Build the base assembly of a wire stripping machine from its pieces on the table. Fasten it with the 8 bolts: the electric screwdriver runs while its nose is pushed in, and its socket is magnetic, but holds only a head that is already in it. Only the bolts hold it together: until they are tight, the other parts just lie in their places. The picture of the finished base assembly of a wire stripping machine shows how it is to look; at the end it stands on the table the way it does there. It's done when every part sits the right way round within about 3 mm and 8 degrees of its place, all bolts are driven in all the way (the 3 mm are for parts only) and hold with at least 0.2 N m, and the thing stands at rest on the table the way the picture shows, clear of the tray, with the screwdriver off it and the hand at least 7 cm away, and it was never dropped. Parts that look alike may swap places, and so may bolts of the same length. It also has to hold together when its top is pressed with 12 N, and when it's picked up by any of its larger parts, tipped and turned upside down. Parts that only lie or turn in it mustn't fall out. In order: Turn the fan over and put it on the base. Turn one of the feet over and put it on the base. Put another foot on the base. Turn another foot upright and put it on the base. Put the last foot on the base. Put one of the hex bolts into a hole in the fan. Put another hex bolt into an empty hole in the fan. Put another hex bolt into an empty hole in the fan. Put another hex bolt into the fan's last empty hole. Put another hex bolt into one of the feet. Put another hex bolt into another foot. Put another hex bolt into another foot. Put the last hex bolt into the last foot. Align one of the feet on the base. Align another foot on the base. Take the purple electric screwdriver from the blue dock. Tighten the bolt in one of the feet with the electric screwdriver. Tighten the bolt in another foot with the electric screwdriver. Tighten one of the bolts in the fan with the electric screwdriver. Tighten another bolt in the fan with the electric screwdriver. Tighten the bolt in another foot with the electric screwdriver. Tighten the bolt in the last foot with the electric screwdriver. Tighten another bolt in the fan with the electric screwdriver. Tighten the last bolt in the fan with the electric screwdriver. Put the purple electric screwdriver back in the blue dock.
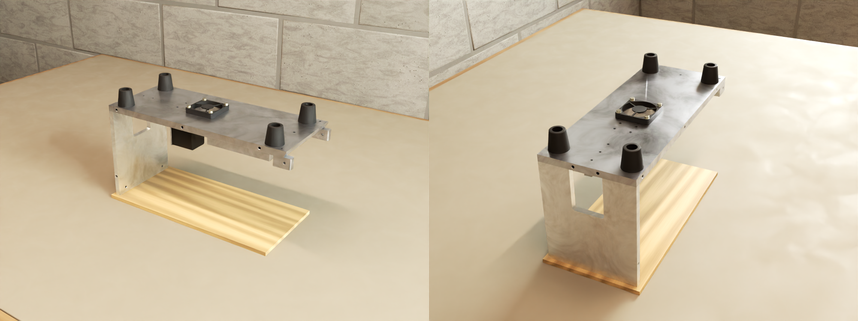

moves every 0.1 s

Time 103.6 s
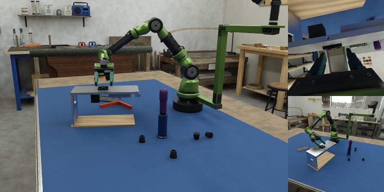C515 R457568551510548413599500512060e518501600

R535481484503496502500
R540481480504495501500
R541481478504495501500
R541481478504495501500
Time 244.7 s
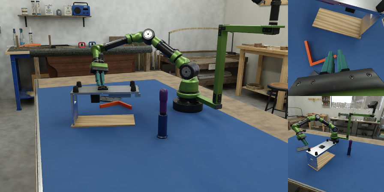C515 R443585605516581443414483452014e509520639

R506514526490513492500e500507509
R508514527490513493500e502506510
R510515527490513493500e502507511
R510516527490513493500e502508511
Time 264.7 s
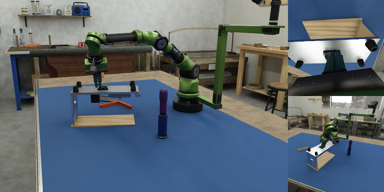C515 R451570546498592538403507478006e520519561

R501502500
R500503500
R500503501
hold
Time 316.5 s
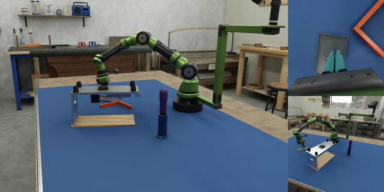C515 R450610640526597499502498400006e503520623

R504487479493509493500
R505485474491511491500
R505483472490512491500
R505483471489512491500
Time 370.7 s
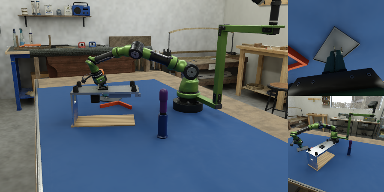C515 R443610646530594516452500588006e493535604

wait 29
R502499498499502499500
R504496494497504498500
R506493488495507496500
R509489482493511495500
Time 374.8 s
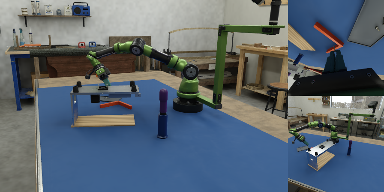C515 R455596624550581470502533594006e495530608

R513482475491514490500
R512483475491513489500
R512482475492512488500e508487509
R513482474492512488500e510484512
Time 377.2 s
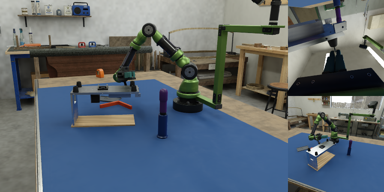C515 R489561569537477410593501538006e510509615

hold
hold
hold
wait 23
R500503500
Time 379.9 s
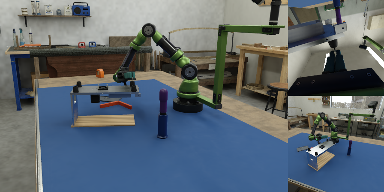C515 R489562569537478410592501538006e510509615

R500507501
R500508500500500501500
R499507499
R499504499
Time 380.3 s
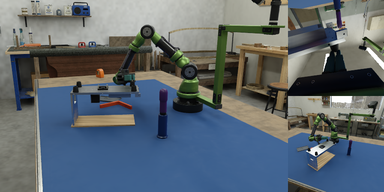C515 R489565569538478410592502538006e508511615

hold
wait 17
R501500500501500500500
R501501500502500501500
hold
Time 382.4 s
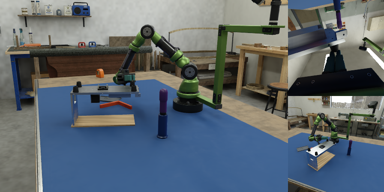C515 R489565569538480410592502538006e508511614

hold
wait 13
R500500500500500500508
hold
hold
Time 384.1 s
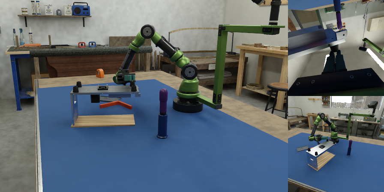C515 R489565569538480410592502538014e508511614

hold
hold
hold
hold
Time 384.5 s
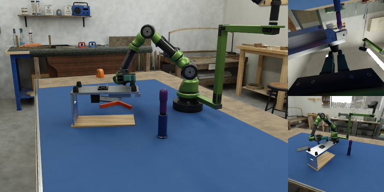C515 R489565569538480410592502538014e508511614

hold
hold
hold
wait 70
R500498501
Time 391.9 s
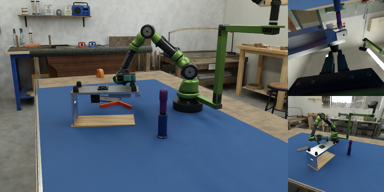C515 R489565569538480410592502538014e508511614

R500494503501499502500
R498492506501497505500
R494495512502495509500
R492499518503493513500
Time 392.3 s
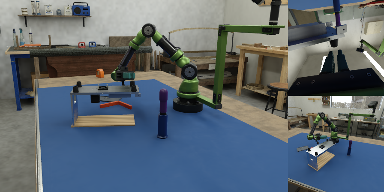C515 R488563572543485411590509542014e510509616

R490502520503492515500
R489503521503492516500
R489503522504492516500
R488503523504492516497
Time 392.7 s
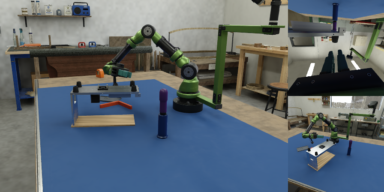C515 R483564581556501417580527554014e509512623

R489503523504491516500
R490504523504491515500
R490504522503492515500
R490505522503492516500e500508516
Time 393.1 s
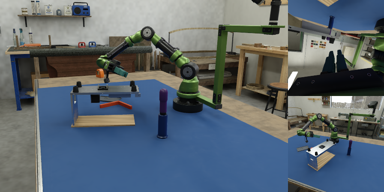C515 R478565590563518424566540564011e508515630

R489505522504491516500
R488507522504492516500
R488508521504492516500
R489509521504491516500
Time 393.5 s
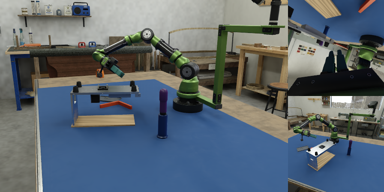C515 R473568600565538434545550573011e508518635

R490509520504491516500
R490510520503492516500
R489512520503492516500
R489513519504491516500
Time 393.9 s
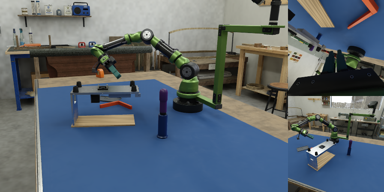C515 R468572609561556445522555580011e508519635

R489513518504491516500
R488513518504492516500
R488514518504492516500e504498505
R488516517504492516500
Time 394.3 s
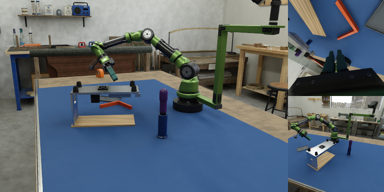C515 R462579618550575457494552585011e509518636

R488518517504492516500
R488518517504491516500e505492497
R487518517504491516500
R486519518504492516500e505493498
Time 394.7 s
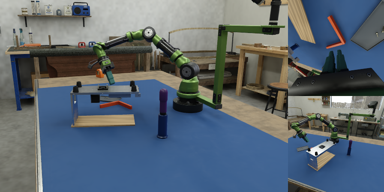C515 R456587625535588467471543585011e511516636

R486518519504492516500
R487517518504491516500e506492498
R487516518504491517500
R487516517504492517500e507492497
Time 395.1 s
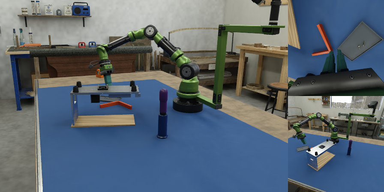C515 R450595633516596476451529582011e513513636

R488516517503492516500e505492495
R487516517504491516500e504494496
R487516517504492516500e503496499
R488516516503493514500
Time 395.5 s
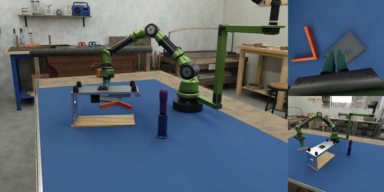C515 R445601640497598481437513577011e515510635

R491519513503494512500e499502503
R494521509502496509500
R496517504501498504500
R498512501
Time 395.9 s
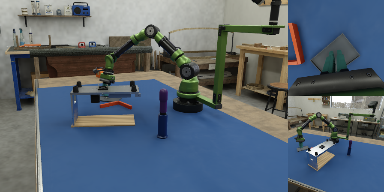C515 R441610645483597483430501572011e514512637

hold
hold
hold
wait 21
R500503500
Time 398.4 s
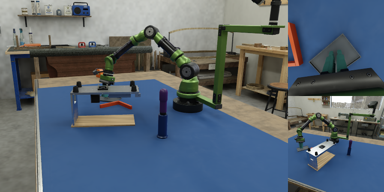C515 R441612644483597483430501572011e514513637

R501506500500499501500
R501507500
R500506500
R500504500
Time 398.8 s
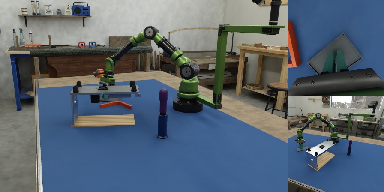C515 R441614644483597483430500571011e513514638

R500502500
R502501501
R504501503
R504500505
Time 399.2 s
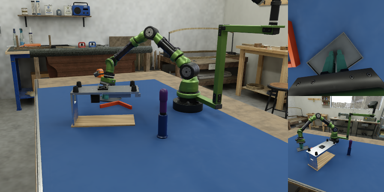C515 R442615645482597483430500571011e513514638

R504500505e499499496
R503500504
R503500502
R502499502
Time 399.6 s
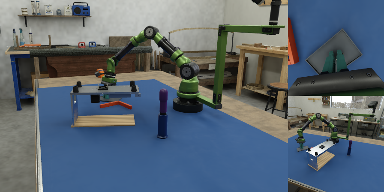C515 R443615647482597483430500571011e513513637

hold
R500500500
R500500499500500499495
hold
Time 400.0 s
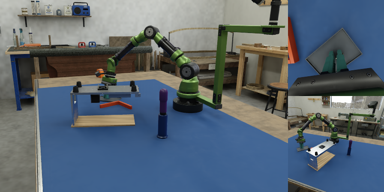C515 R444615647483597483430500571011e513513637

R500500500
hold
hold
hold
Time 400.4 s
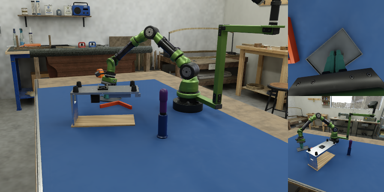C515 R444615647483597483430501571006e513513637

hold
R500498500500500501497
R500495500
R499491500
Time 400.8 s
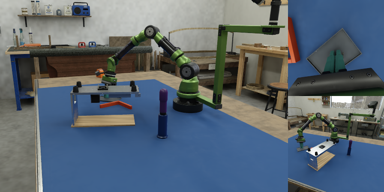C515 R444613647483597483430500571006e514513637

R499488499500500499506
R500491499
hold
hold
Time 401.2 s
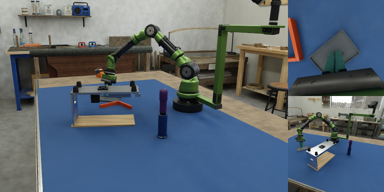C515 R444610647483597483430501571006e515511636

hold
hold
hold
hold
hold
R500499500
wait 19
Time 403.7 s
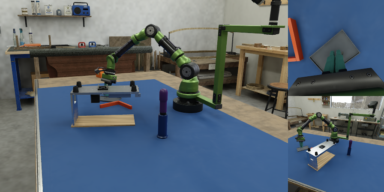C515 R444610647483597483430501571006e515511636

R499497496499499502500
R498493489496499503500
R495488480492498505500e505494498
R491483471489497508500e505493495
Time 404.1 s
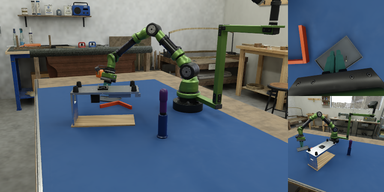C515 R442606640478594474428502569006e516510636

R490480467487496509500e506492494
R491478465486496510500e506492495
R491477465486496510500e506493496
R490476466485496510500e504495495
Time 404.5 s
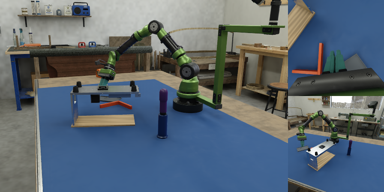C515 R439598627468584456424505565006e519506633

R489475465485496510500e502496495
R489473464486496510500
R490473464486496510500e502497498
R490474466485496510500
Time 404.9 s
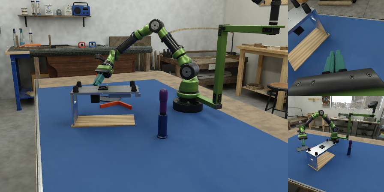C515 R434584609459564435419507558006e520504632

R491474466485496510500
R492474465485496510500e499500499
R493474465486496510500e496500493
R492474465486496510500
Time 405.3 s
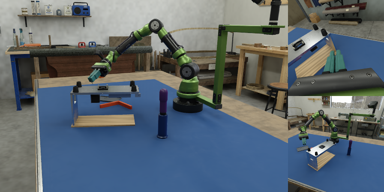C515 R430573593456542421414507551006e520504631

R491475466485496510500
R491477468485496510500
R492477468486496510500
R493478466486496510500
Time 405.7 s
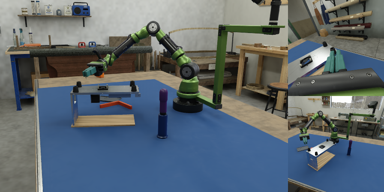C515 R427562578457516411410505544006e516508632

R494483466486496510500
R494487468487497510500
R494494473489497508500
R495501478491498506500
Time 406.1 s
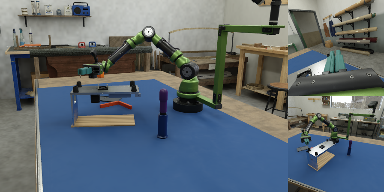C515 R425558566460496408408501540006e510515632

R497506486494499504500
R499509495
R500508499
hold
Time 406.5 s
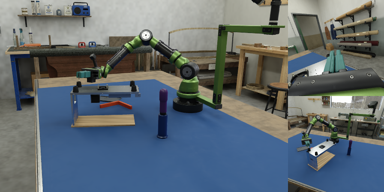C515 R424561563461489408408500539006e506520633

hold
hold
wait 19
R499503500
R498508499
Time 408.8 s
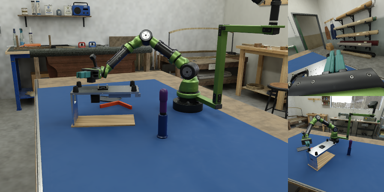C515 R424562563461490408408500539006e506520633

R498510499
R499508499
R500505500
hold
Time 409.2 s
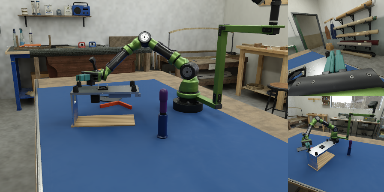C515 R423565562462490408408500539006e504523633

R500501500
hold
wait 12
R500500500500500501500
hold
